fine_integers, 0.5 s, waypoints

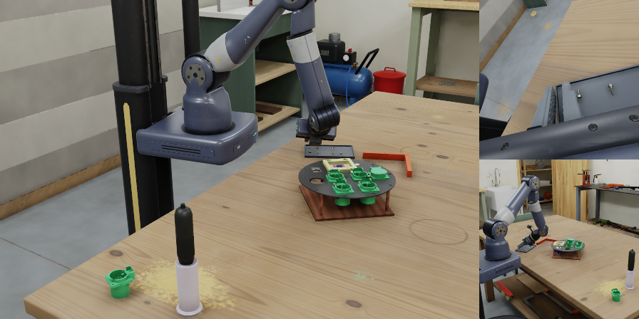R 341 138 40, -37 73 -57, 92 38 -12, 12. Base. Camera 809 -1482 652, -37 85 -38, 92 39 -2
34110,13752,3997,-13001,-18151,-5331,1232,0,0,0

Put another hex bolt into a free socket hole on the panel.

34064,13840,1979,-13005,-18090,-5350,1232,0,14,1
